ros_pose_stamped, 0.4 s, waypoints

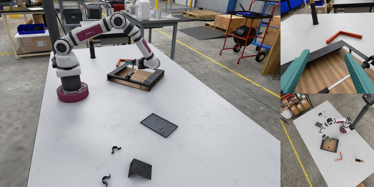R 384 97 124, -22 93 -28, 97 18 -17, 70. Camera 53 -998 575, 29 81 -52, 94 -33 1
pose: {position: {x: 0.3835, y: 0.0968, z: 0.1242}, orientation: {x: -0.550, y: -0.582, z: -0.329, w: 0.500}}
gripper: {position: 0.0696}

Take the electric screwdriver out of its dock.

pose: {position: {x: 0.3281, y: 0.2250, z: 0.1616}, orientation: {x: -0.585, y: -0.597, z: -0.292, w: 0.465}}
